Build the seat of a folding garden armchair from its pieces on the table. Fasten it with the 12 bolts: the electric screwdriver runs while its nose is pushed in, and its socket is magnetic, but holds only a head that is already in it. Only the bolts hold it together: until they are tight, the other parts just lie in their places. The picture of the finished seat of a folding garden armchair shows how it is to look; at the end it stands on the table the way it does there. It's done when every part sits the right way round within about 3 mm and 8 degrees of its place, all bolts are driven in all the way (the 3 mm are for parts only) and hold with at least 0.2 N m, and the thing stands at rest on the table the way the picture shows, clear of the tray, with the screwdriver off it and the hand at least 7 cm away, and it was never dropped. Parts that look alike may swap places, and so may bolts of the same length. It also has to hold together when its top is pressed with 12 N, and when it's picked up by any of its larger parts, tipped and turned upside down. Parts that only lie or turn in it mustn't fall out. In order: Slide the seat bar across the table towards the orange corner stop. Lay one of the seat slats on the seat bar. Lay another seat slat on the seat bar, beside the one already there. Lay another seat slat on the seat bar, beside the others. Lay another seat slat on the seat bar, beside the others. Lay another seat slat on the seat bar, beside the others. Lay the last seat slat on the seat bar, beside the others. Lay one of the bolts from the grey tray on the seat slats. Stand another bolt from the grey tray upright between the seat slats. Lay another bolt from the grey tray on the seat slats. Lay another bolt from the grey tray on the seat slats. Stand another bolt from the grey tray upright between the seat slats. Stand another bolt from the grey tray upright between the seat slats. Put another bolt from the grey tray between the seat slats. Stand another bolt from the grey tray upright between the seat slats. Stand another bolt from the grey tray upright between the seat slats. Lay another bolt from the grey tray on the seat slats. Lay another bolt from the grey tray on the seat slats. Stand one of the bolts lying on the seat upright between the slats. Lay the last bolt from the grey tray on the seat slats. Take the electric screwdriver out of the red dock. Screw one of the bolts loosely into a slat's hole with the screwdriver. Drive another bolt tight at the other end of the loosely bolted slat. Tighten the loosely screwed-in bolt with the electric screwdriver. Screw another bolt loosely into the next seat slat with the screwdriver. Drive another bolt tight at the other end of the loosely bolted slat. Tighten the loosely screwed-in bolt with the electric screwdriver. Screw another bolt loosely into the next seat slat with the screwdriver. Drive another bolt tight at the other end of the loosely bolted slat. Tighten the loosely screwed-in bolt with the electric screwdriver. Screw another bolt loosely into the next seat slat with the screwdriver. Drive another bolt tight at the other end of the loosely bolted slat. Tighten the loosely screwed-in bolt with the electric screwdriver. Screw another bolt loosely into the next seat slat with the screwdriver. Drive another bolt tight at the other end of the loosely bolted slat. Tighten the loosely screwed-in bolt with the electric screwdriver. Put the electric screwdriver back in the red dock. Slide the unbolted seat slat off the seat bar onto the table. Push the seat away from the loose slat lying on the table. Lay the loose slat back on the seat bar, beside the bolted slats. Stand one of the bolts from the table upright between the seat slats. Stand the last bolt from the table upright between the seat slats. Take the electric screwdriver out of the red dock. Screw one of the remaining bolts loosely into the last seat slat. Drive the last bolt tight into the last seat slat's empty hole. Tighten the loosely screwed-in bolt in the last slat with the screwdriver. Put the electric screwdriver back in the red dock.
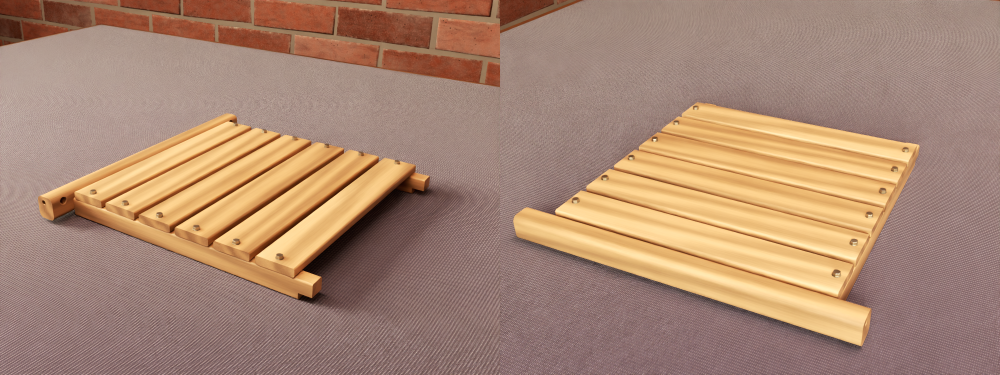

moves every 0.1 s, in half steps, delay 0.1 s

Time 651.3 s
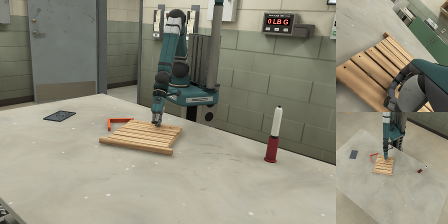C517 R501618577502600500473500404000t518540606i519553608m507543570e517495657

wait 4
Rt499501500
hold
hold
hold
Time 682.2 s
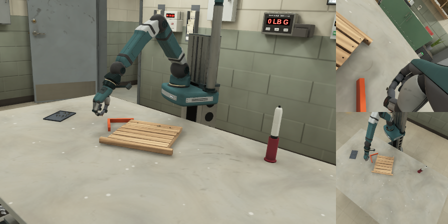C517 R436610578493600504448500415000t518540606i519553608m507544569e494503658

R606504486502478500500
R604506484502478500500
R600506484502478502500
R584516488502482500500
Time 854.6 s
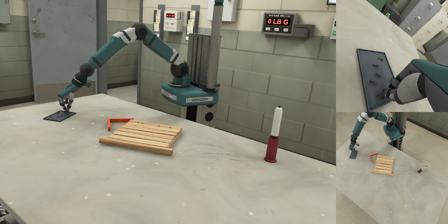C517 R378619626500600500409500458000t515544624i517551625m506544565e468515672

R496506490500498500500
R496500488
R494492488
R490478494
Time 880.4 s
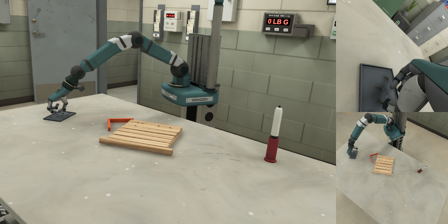C517 R371621611497600506417500444000t517536606i519558608m506543574e463526665

R512518486
R504516494
R500512496
R500508498
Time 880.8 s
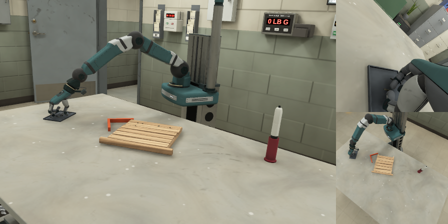C517 R373624609495600505418498443000t517536606i519558608m506543574e463527664

hold
R500500500
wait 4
R500502500
R500504500
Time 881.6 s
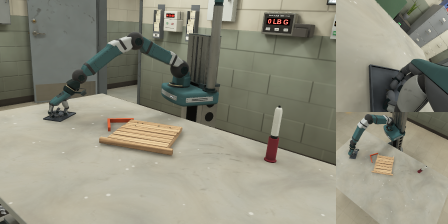C517 R373625608495600505418498443000t517536606i519558608m506543574e463528663

R500506500
R500506500
hold
R500506502
Rt501503499i500498499m500500498
Rt501504498i501496499m500500497
Rm500500497
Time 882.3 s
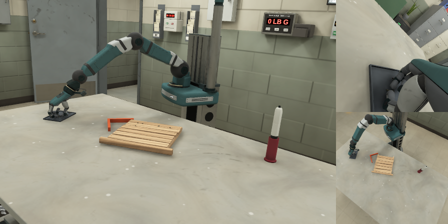C517 R373625608494600504418498443000t517537606i519557607m506543574e463528663

R502506500t500503499m500500497
R502506500i500498500m500500497
Rt500502500m500500497
Ri500498500m500500497
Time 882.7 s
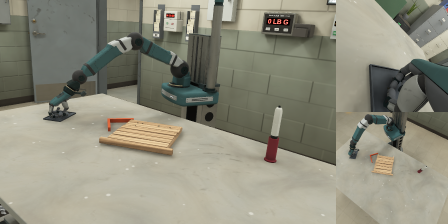C517 R373626608494600504418498443000t518540604i520554606m506543569e463528663

R500508502t500502499m500500497
Rt500503499m500500497
Ri500498499m500500497
hold
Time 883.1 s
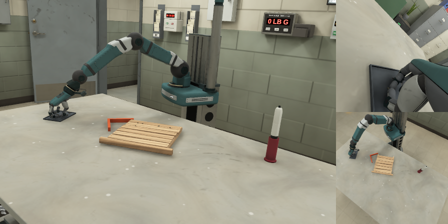C517 R373626608494600504418498443000t518540605i519554606m506544566e463528663

Rm500501498
hold
Rm500501499
hold
hold
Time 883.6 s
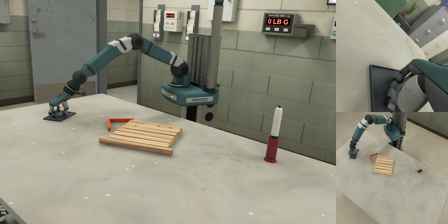C517 R373626608494600504418498443000t518540605i519554606m506545563e463528663

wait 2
R500506502
R500504502
R502498502
R502494500
R502488500i500497499
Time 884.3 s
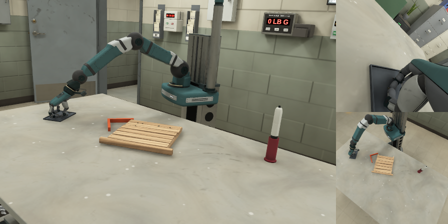C517 R373626608495600504418498443000t518540605i519554606m506545563e463528663

R500482500
R500480500
R498486500i501496499
R500494500
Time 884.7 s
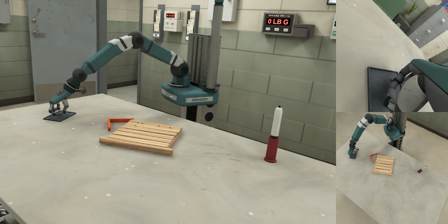C517 R373622608495600504418498443000t518540605i519554607m506545563e464526664

R500498500t501503499
Rt500504499
Ri500496498
hold
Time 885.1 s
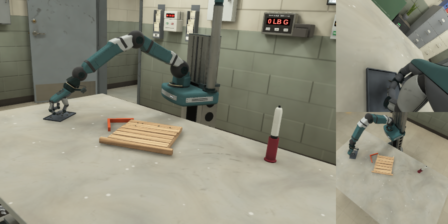C517 R373622608495600504418498443000t518540606i519553607m506545563e464526664

hold
Rt501504498
Ri501496497
hold
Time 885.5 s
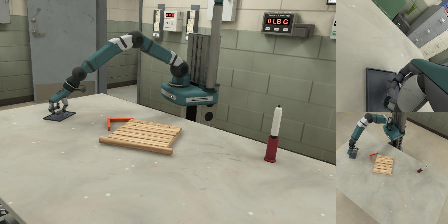C517 R373622608495600505418498443000t518540606i519553608m506545563e464526664

hold
hold
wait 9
R502486500500498500500t500503499
R504464500t500502499i500497498m500500501
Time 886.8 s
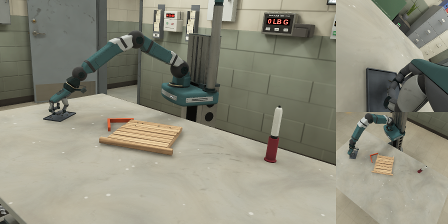C517 R373621608495600505418498442000t518540606i519553607m506545563e464526664

R524452490500496500500i500498498m500500502
R552456476500492500500i500498499m500500503
R576470464500490498500t500501500
R588484458500488498500i500498499m500499503
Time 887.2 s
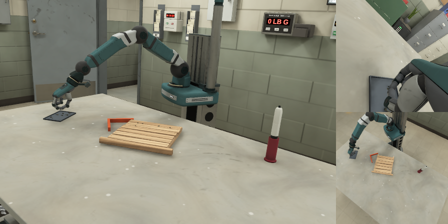C517 R381613605494600504421498439000t518541606i519554607m506545565e468519664

R592492458500486498500
R594492458500486498500i500499499m500500503
R594492460500484498500m500500502
R594496458500484498500
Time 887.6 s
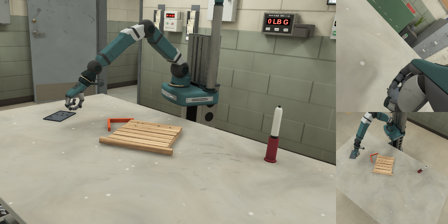C517 R399611597495600504427499432000t518541606i519554608m506544568e478511663

R596498458500484498500m500500501
R598500460500484498500t500500499
R600498464500484498500m500500501
R600498468500484498500
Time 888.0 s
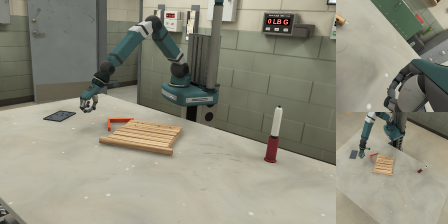C517 R422610588495600503436499423000t518540606i519554607m506544569e489504661

R602496468500484498500
R602496468500484498500t500501500
R602496472500482498500
R602498480500482498500
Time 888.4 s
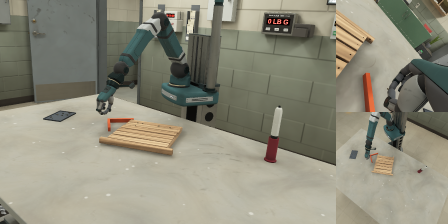C517 R439610583495600503445499417000t518540605i519554607m506543569e495500660

R604502488500482498500
R606506492500482498500
R608508496500482498500
R610508497500482498500
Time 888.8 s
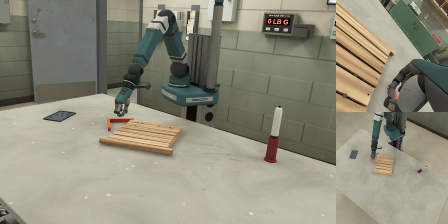C517 R463611581495600502457500410000t518540606i519554607m506543569e506496661

R608506498500482498500
R604504498502482498500
R590512498502484498500
R570524496500486498500
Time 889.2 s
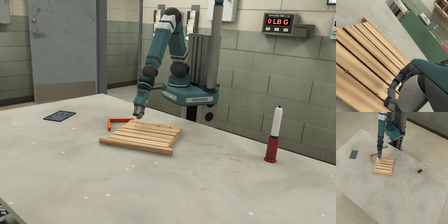C517 R481612581495600502468500405000t518540606i519554607m506543569e511493663

R544528496
R520522498
R508514500
R502510500
